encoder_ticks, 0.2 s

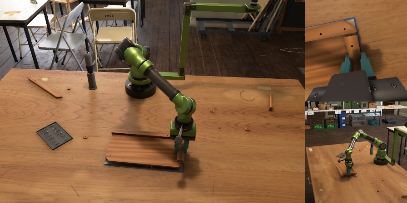R joints 9 57 55 84 -71 77 -145, 455 202 44, 0 0 -100, 5 100 0, 24. Camera 1166 121 830, -79 -4 -61, -6 100 1
2155,2693,2678,3000,1241,2929,402,24

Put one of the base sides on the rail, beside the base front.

2156,2695,2677,3004,1240,2924,407,0
